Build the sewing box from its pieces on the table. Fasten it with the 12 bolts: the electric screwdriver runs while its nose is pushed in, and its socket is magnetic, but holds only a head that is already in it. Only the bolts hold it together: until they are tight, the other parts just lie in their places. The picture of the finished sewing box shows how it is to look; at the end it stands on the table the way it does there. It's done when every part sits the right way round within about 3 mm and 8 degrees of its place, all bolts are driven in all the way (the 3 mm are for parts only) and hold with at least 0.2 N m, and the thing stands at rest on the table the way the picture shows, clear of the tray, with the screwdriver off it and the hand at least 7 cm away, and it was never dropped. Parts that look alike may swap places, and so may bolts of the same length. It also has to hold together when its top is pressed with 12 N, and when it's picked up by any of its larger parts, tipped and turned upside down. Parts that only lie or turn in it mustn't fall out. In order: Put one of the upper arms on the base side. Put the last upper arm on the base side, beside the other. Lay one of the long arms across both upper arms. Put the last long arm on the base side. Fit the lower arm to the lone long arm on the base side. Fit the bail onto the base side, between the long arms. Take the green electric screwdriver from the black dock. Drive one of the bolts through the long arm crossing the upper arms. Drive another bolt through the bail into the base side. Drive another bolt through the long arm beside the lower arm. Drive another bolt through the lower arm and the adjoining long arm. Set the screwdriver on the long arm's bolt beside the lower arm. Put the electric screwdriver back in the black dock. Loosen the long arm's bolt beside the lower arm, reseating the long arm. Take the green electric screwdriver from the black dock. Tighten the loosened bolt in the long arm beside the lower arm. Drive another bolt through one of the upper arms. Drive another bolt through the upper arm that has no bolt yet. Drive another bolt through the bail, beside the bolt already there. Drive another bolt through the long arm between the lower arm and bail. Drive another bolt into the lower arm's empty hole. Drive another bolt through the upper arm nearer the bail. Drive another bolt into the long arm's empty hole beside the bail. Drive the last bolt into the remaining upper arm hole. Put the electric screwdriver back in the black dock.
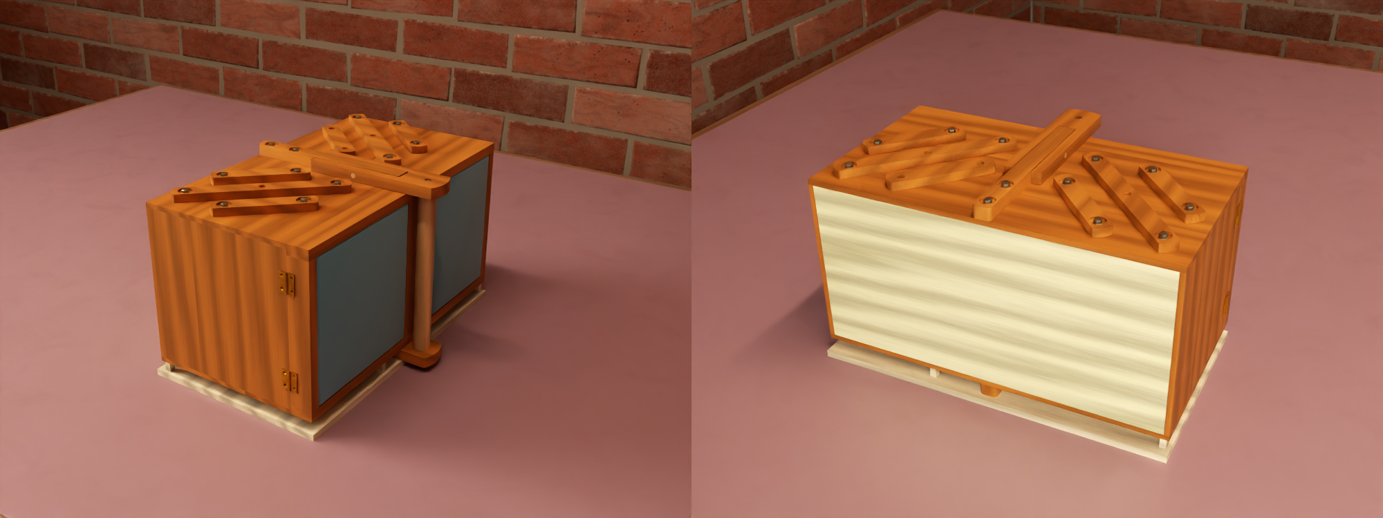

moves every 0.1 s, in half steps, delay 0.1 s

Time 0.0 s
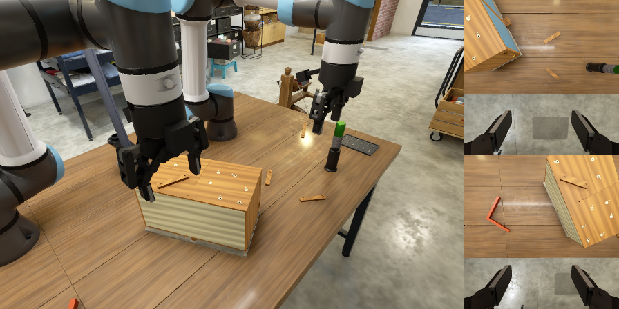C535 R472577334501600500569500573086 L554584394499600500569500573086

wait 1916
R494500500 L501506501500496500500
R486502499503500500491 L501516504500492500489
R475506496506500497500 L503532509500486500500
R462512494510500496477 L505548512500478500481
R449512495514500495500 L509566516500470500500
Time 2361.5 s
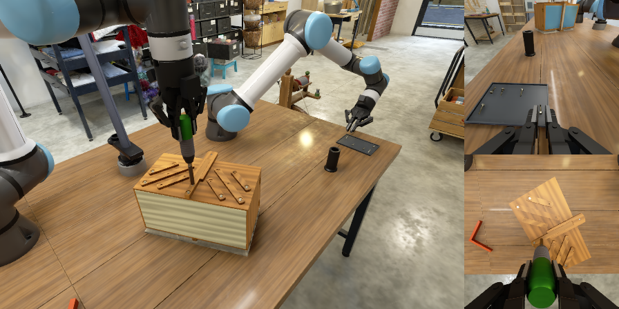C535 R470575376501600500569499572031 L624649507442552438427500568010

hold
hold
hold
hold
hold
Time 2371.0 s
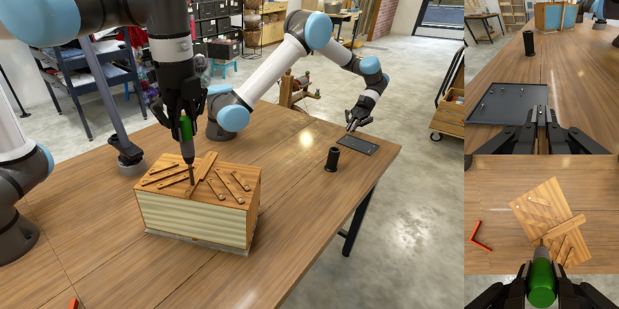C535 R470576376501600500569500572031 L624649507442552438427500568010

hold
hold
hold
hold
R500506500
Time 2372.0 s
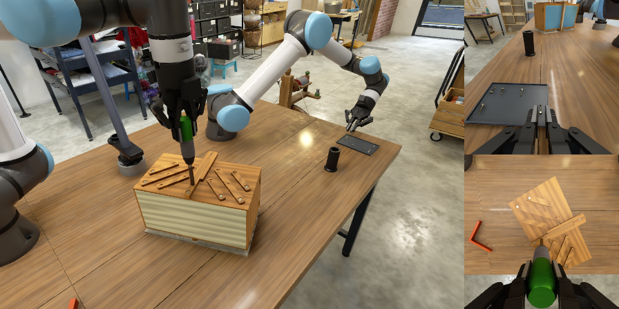C535 R470576375501600500569500572031 L624649507442552438427500568010

hold
hold
hold
hold
hold
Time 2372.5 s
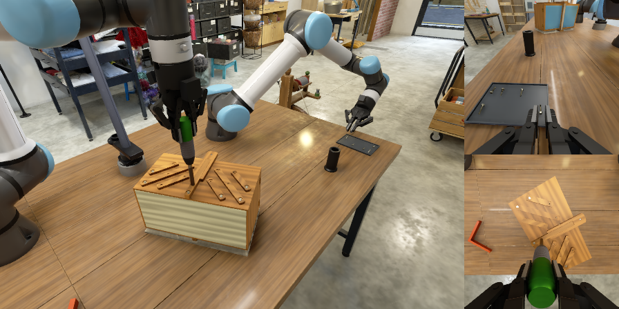C535 R470576375501600500569499572031 L624649507442552438427500568010

hold
hold
hold
hold
hold
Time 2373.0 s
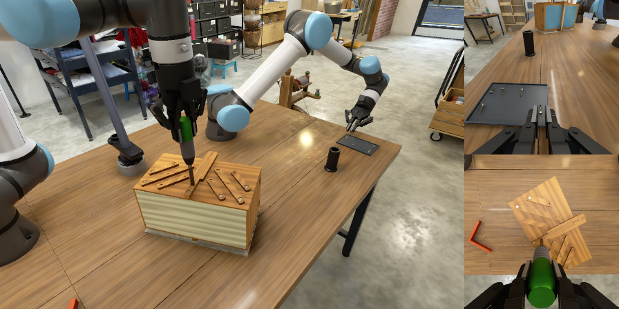C535 R470576375501600500569499572031 L624649507442552438427500568010

R500508500
hold
hold
hold
hold
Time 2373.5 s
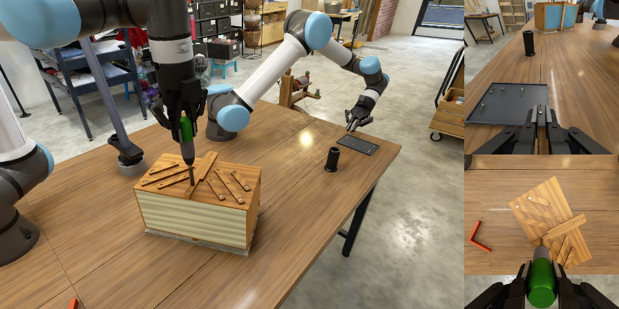C535 R470576375501600500569499572031 L624649507442552438427500568010

hold
hold
hold
R500508500
hold
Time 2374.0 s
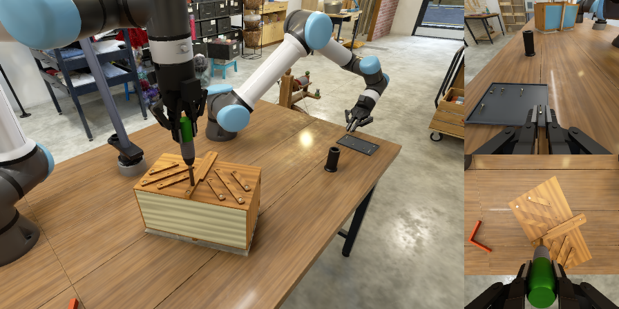C535 R470577376501600500569499572031 L624649507442552438427500568010

hold
hold
hold
hold
hold
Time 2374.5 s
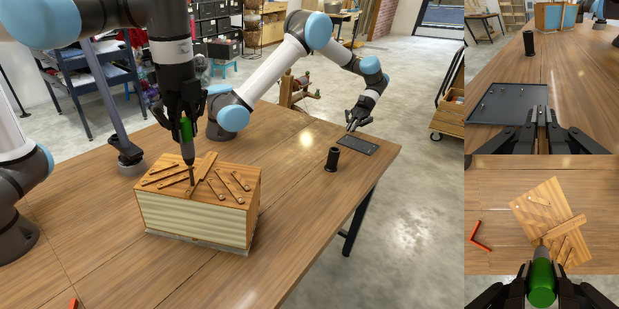C535 R470577375501600500569499573031 L624649507442552438427500568010

R499508499
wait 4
R500508500
hold
hold
hold
R500508500
hold
R500510500
hold
